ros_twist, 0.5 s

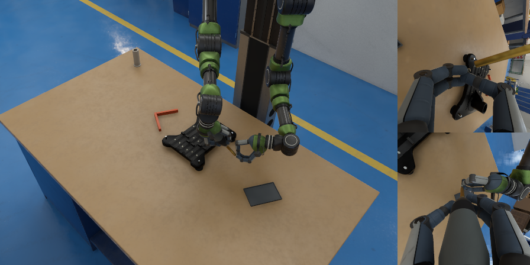R 494 253 269, -50 26 -83, -65 52 56, 19, tips 0 -22 144, 12 13 146, -12 14 147. L 424 281 146, 53 -54 -66, 18 -69 70, 0, tips 0 3 128, 12 -3 130, -12 -3 130. Base. Camera 1298 857 1330, -52 -48 -71, -69 72 2

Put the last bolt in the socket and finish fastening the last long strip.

right_twist: {linear: {x: -0.013, y: -0.005, z: -0.010}, angular: {x: 0.00, y: 0.00, z: 0.00}}
right_gripper: {position: 0.003}
right_thumb: {thumb_x: 0.000, thumb_y: 0.000, thumb_z: 0.000}
right_index: {index_x: 0.000, index_y: 0.000, index_z: 0.000}
right_middle: {middle_x: 0.000, middle_y: 0.000, middle_z: 0.000}
left_twist: {linear: {x: 0.001, y: 0.000, z: 0.002}, angular: {x: 0.00, y: 0.00, z: 0.00}}
left_gripper: {position: 0.000}
left_thumb: {thumb_x: 0.000, thumb_y: 0.000, thumb_z: 0.000}
left_index: {index_x: 0.000, index_y: 0.000, index_z: 0.000}
left_middle: {middle_x: 0.000, middle_y: 0.000, middle_z: 0.000}
cmd_vel: {linear: {x: 0.000, y: 0.000}, angular: {z: 0.000}}
